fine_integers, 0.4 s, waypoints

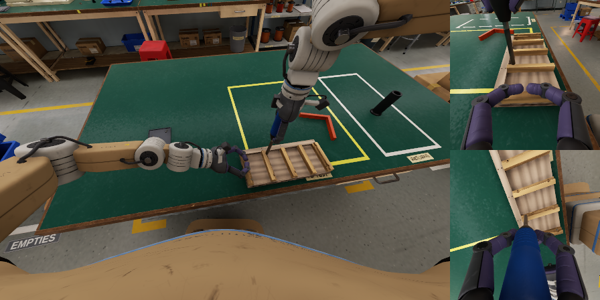R 395 -157 151, 1 0 -100, -98 18 -1, 24, tips 0 -20 146, 0 21 147. L 350 -82 50, 16 -89 -42, -98 -18 0, 4, tips 0 10 130, 0 -10 131. Base. Head 0 57. Camera 99 0 515, 54 0 -84, 0 -100 0
39542,-15718,15107,-20149,24065,-74,2433,0,-1956,14593,0,2136,14654,34996,-8210,5042,16807,-13985,10711,356,0,1036,12971,0,-981,13052,0,0,0,7,9957

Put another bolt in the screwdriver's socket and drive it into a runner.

39547,-15707,14488,-20146,24057,-60,922,0,727,13297,0,-1856,12361,35018,-8216,5021,16809,-13983,10706,320,0,1039,12963,0,-992,13046,-1,2,0,4,9957
